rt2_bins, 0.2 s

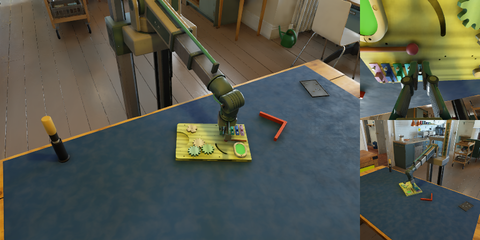R 654 76 38, -25 13 -96, -48 -88 1, 7. Base. Camera 1316 -469 872, -66 33 -67, 45 89 0

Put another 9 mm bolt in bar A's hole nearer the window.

0 128 128 127 128 128 128 236 128 128 128
